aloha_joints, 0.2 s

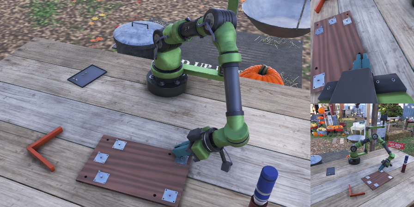R joints -54 53 -19 85 -45 94 114, 354 164 790, -8 -73 -68, -99 11 0, 6. Camera 966 331 1502, -72 -29 -64, -36 93 -1
[-0.941, 0.934, -0.336, 1.489, -0.790, 1.635, 1.996, 0.07]

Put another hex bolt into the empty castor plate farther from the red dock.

[-0.941, 0.963, -0.347, 1.452, -0.799, 1.691, 1.986, 0.08]
